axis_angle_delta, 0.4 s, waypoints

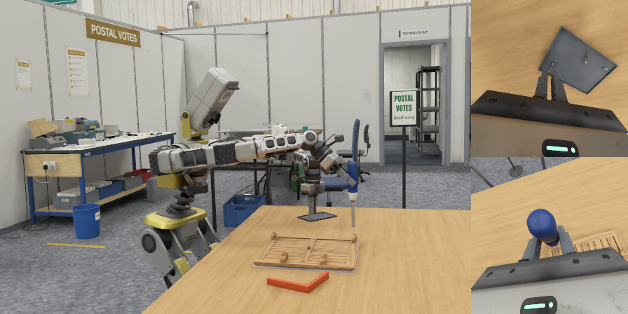R 708 15 234, 70 18 -69, 25 -97 0, 33. L 419 297 45, -2 -1 -100, 16 99 -1, 9. Base. Camera 1326 -1593 529, -56 82 -12, 83 56 -4

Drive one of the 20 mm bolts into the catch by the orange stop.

right position: 0.0 0.0 0.1; rotation: -0.11 -0.90 -0.43 0.1; gripper: 2.4
left position: 0.0 0.4 -1.4; rotation: 0.49 -0.57 -0.66 1.5; gripper: 0.9
base: 0.0 0.0 0.0
